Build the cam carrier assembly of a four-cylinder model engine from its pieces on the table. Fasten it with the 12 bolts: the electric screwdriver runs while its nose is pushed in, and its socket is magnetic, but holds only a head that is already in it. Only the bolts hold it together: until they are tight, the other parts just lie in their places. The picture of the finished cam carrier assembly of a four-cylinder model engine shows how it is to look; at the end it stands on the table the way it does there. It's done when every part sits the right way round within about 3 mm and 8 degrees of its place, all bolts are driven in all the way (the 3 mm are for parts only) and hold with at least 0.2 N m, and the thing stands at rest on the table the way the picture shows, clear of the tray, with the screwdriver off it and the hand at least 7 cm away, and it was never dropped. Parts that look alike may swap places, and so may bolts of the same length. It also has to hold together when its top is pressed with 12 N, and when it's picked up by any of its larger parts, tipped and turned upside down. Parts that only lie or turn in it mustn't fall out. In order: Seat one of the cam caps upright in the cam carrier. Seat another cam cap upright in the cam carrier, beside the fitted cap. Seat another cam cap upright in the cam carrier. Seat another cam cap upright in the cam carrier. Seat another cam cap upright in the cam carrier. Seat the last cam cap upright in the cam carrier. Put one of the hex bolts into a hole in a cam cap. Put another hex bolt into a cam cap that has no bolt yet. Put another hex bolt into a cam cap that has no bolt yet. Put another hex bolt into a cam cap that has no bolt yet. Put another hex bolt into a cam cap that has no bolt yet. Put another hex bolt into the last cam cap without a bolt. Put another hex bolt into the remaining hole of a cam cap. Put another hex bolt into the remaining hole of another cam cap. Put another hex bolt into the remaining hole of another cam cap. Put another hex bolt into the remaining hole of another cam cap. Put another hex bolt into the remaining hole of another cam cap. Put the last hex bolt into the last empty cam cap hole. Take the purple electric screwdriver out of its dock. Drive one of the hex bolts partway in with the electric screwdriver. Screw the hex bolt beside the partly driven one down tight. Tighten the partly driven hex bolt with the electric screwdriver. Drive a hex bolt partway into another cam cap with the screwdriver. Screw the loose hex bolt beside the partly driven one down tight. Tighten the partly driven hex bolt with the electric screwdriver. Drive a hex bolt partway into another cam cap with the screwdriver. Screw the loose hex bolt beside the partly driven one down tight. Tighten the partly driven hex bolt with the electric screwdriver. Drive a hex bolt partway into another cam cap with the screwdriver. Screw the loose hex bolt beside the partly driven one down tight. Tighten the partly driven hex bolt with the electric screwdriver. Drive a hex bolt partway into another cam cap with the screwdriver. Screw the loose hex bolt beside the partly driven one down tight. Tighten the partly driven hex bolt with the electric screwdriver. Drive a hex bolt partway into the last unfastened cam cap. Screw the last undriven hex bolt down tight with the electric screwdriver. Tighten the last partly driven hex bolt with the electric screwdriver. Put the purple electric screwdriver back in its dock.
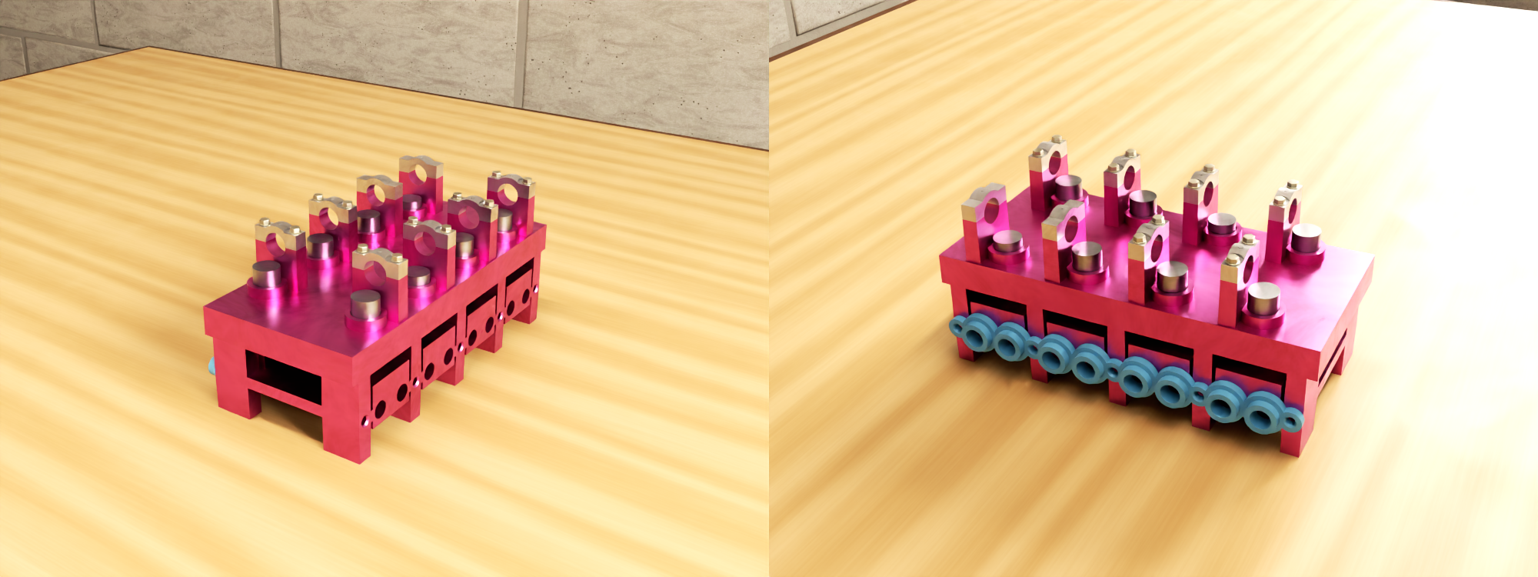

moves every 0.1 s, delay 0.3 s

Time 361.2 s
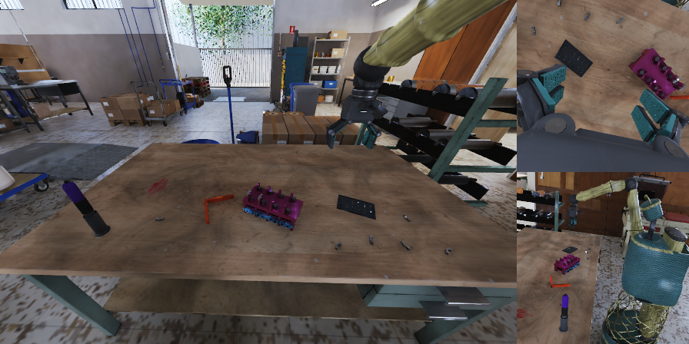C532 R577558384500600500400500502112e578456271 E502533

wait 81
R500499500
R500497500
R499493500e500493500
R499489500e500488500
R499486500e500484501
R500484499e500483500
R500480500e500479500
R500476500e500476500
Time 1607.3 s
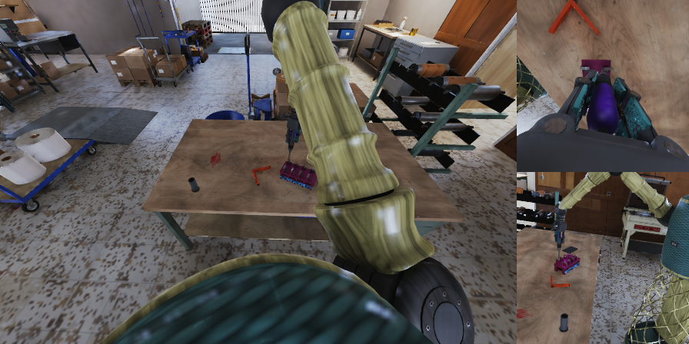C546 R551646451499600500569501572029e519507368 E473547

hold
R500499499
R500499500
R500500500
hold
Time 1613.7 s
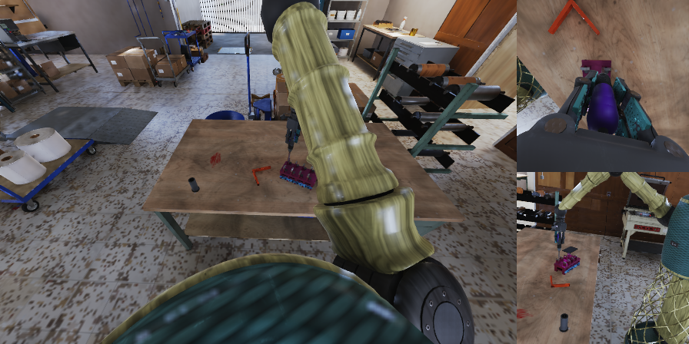C546 R551647451499600500569501572029e519508368 E473547

hold
hold
hold
hold
hold
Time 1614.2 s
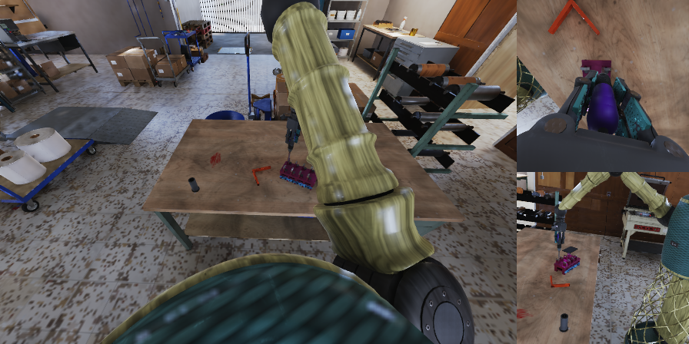C546 R551647451499600500569501572029e519508368 E473547

hold
hold
hold
hold
hold
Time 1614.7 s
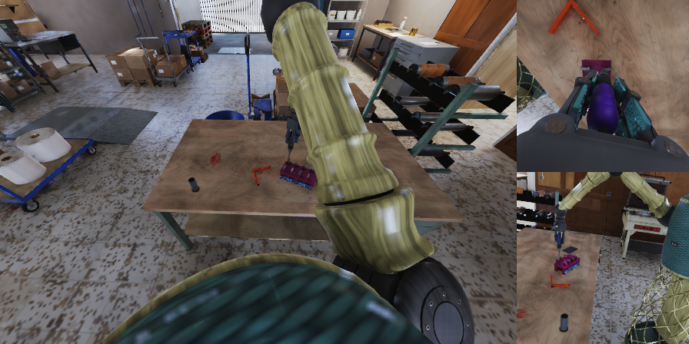C546 R551647451499600500569501572029e519508368 E473547

hold
hold
hold
hold
hold
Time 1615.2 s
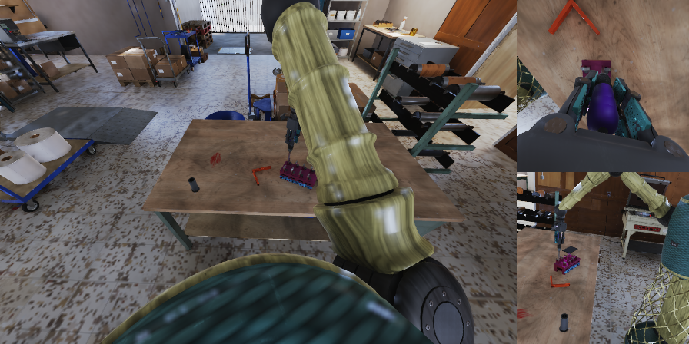C546 R551647451499600500569501572029e519508368 E473547

hold
hold
hold
hold
R500497500
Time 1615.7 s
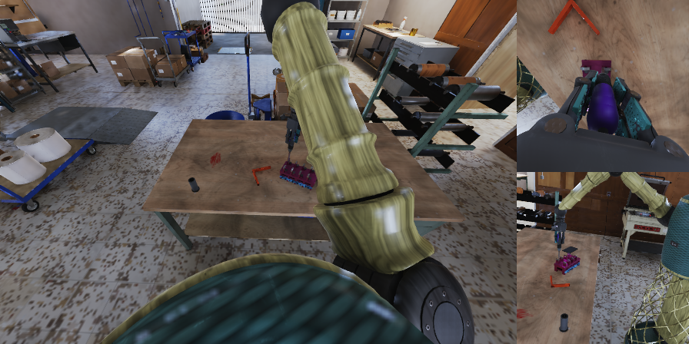C546 R551647451499600500569501572029e519508368 E473547

R500495500
R500495500
hold
R500499500
hold
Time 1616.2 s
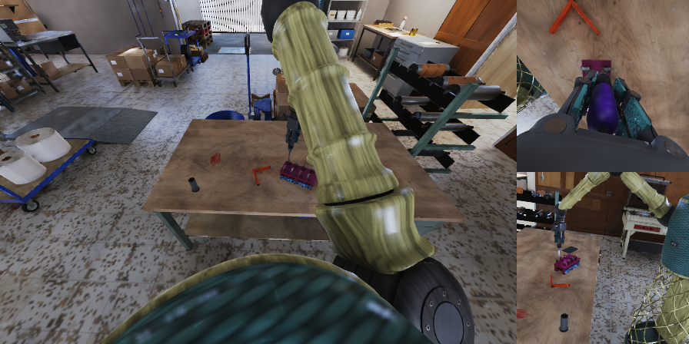C546 R551646452499600500569501572029e519507368 E473547

R499500499
R499500499
hold
R500499499
hold
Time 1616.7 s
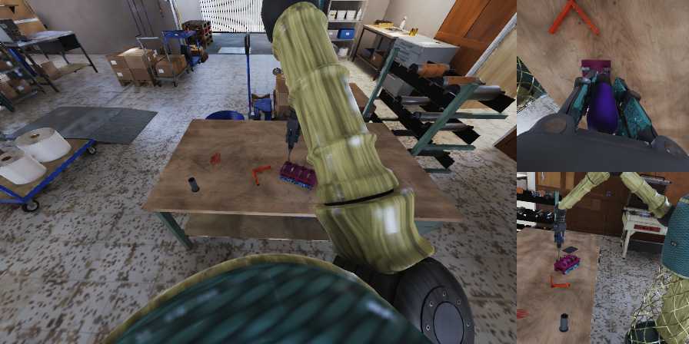C546 R551646452499600500569501572029e519508368 E473547

hold
hold
R499499499
hold
hold
hold
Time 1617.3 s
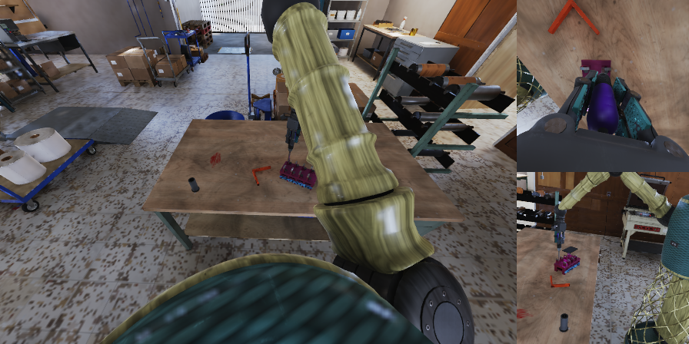C546 R551647452499600500569501572029e519508368 E473547

hold
hold
hold
hold
hold
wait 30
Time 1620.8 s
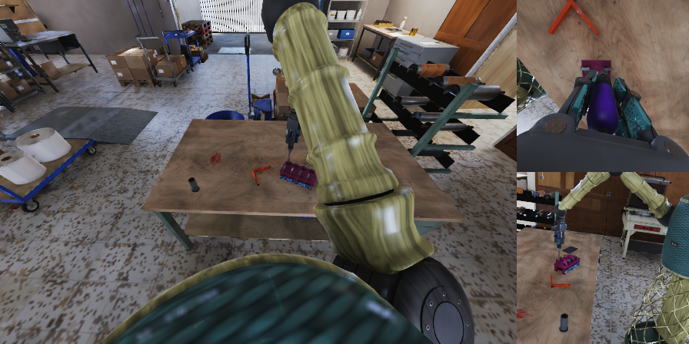C546 R551647452499600500569501572029e519508368 E473547

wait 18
R500501499
R500503499
R500505499
hold
R500503500
hold
R500504499
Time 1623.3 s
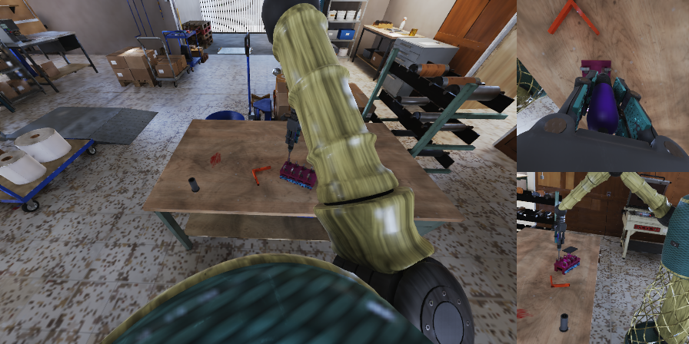C546 R551648452499600501569501572029e519508369 E473547

hold
hold
R500504500
hold
hold
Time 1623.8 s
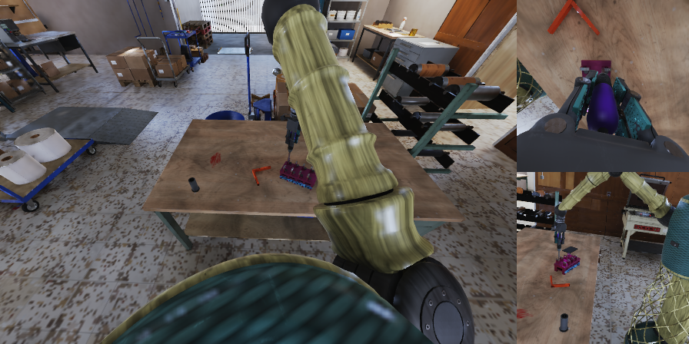C546 R551648452499600501569501572029e519509369 E473547

hold
R500504499
hold
hold
hold
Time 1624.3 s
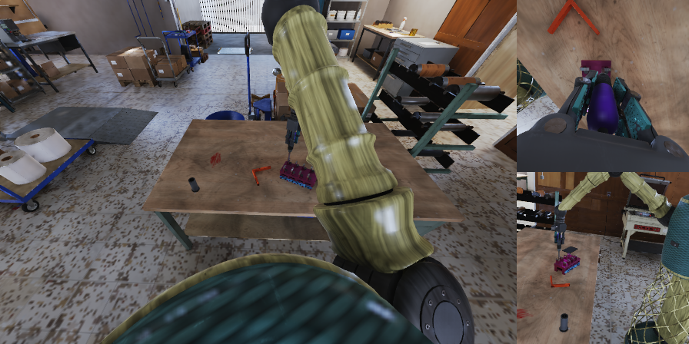C546 R551648452499600500569501572029e519509369 E473547

hold
hold
hold
hold
hold
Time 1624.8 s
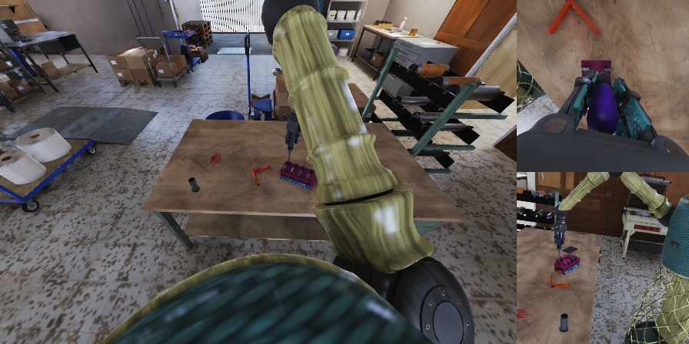C546 R551648452499600500569501572029e519509369 E473547

hold
hold
hold
R500504500
R500505500
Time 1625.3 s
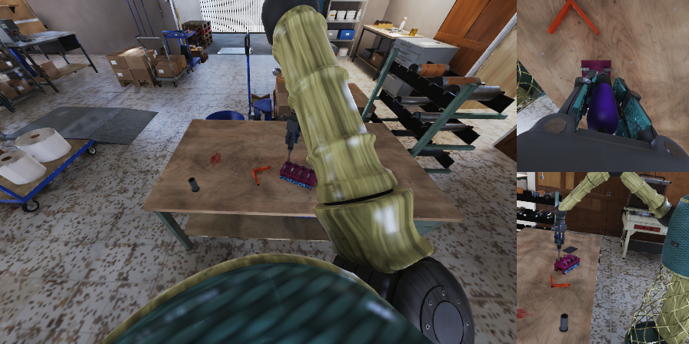C546 R551648452499600500569501572029e519509369 E473547

hold
hold
R500505499
hold
hold
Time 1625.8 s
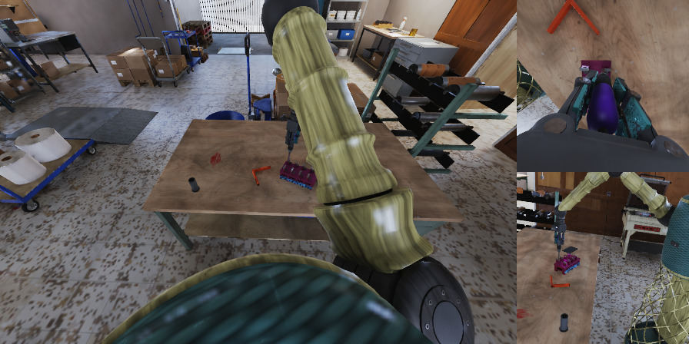C546 R551649452499600500569501572029e519509370 E473547

R500505500
hold
hold
R500505500
hold
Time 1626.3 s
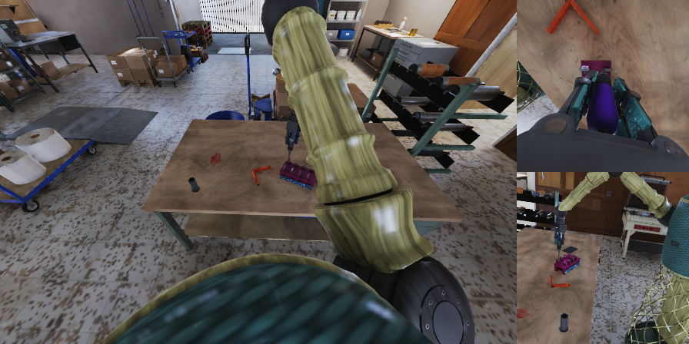C546 R551649452499600500569501572029e519510370 E473547

R500506500
hold
R500505499
hold
hold
